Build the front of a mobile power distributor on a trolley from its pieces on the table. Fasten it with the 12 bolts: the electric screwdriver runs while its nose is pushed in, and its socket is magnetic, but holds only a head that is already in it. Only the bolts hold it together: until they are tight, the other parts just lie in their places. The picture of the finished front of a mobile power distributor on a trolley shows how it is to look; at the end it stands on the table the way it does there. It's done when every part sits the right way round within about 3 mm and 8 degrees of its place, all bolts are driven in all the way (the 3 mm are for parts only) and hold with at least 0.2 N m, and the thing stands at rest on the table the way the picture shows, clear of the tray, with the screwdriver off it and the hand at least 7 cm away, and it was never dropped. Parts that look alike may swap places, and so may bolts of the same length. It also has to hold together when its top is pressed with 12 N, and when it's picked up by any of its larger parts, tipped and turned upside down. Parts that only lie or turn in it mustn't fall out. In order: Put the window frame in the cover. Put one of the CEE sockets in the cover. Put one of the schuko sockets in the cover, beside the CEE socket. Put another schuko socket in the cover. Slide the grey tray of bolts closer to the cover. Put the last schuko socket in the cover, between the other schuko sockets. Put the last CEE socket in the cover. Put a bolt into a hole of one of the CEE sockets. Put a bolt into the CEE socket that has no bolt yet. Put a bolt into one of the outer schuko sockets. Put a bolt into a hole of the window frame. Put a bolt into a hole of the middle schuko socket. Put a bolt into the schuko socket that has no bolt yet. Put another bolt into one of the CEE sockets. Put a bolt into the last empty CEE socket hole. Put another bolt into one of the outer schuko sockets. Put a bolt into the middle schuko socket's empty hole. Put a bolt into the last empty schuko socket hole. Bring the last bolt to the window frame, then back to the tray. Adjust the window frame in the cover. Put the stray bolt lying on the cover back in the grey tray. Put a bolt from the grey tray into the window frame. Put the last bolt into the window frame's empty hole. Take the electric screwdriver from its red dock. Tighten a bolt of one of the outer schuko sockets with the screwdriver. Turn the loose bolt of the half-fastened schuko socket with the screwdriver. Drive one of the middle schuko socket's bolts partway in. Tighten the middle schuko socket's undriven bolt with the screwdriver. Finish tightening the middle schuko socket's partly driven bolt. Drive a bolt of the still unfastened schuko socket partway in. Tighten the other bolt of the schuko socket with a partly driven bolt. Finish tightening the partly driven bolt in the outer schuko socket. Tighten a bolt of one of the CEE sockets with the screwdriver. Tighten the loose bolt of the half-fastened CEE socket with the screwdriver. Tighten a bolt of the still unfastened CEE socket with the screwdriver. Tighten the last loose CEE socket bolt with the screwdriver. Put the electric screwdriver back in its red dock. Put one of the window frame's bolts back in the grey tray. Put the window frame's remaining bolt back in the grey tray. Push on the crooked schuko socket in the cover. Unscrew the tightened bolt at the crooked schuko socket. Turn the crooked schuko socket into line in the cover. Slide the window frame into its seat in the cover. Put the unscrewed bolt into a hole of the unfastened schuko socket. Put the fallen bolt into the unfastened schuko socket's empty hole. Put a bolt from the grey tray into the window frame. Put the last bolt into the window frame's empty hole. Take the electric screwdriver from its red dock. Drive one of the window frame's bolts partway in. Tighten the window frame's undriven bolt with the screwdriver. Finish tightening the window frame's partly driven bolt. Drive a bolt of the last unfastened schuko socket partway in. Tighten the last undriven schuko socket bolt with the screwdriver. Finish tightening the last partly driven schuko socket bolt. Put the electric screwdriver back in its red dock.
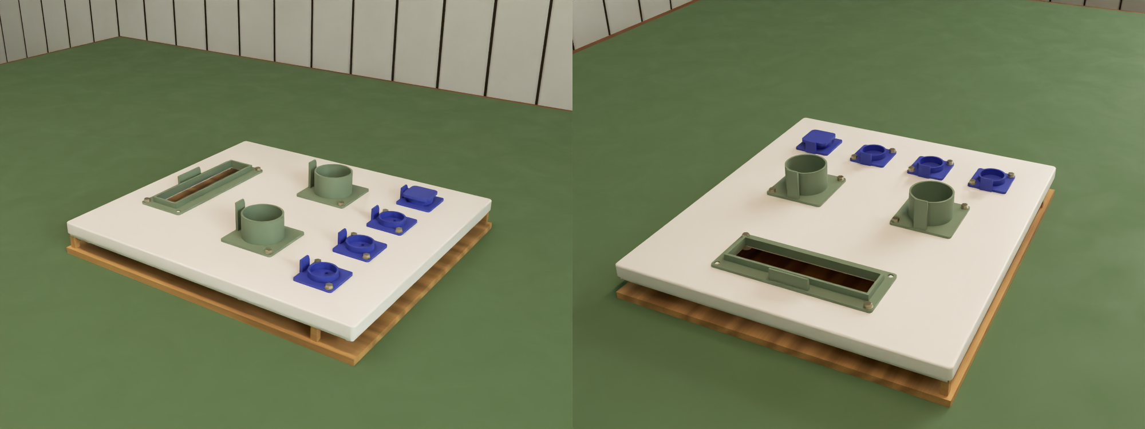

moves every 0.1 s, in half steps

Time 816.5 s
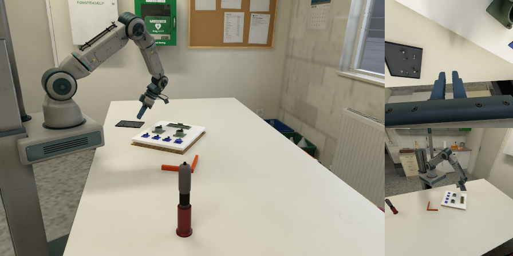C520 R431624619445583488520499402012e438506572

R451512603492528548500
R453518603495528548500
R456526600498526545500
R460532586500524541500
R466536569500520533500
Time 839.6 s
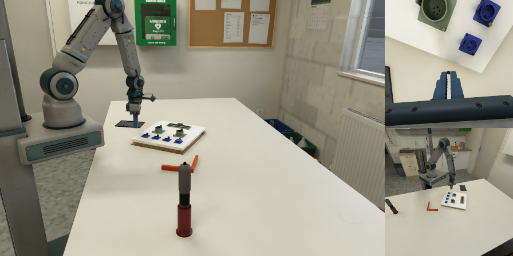C520 R434628590499600500510501401006e416486569

R536504436503494465500
R526514457502496476500
R518520475501498486500
R509520489
R501516499500500497500
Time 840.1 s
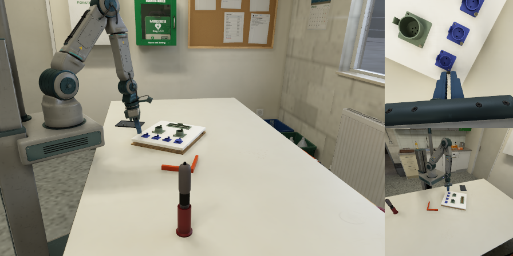C520 R440631580518598503513500401006e411487575

hold
R500504500
hold
hold
hold
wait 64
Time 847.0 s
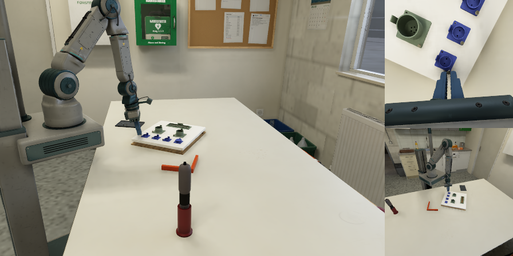C520 R440632580519598503513500401006e411489577

R500500500499500501500
R503504500498500504500
R504508499500500506500
R504508499
R501506499
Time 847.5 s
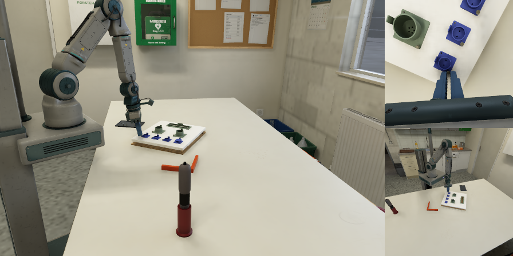C520 R441634580516599502513500401006e414489576

R500504500
R500504500
hold
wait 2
R499500499
hold
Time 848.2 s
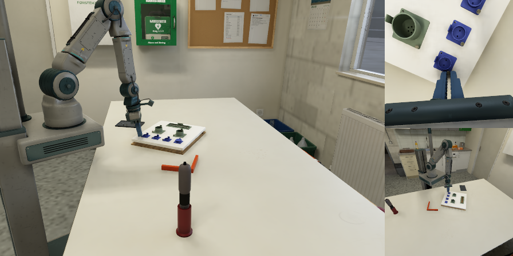C520 R441634579516599502513500401006e415490576

R500502500
hold
R501502501
hold
hold
